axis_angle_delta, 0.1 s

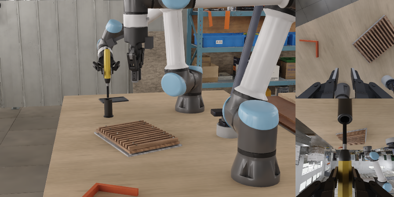R 476 -371 221, 0 94 -34, -100 0 -1, 30. L 414 266 314, 0 -2 -100, -36 -93 2, 30. Camera 569 1569 539, -14 -96 -23, -99 15 0

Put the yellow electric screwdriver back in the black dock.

right position: 0.0 0.0 0.1; gripper: 2.0
left position: 0.8 5.4 -0.6; rotation: 0.06 -0.03 1.00 7.5
